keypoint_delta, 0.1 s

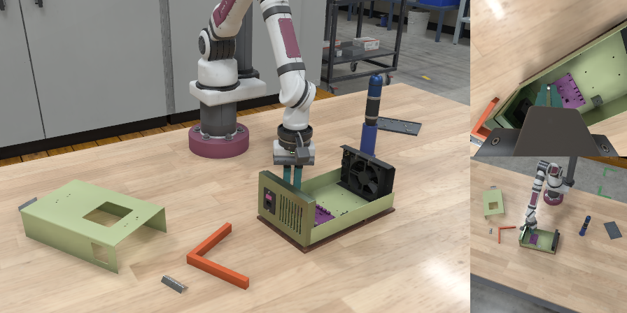R 117 544 891, 0 100 1, 100 0 -3, 7. Camera 583, 0 44 90, 100 0 0

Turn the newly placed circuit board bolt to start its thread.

R500501500507499500493499500
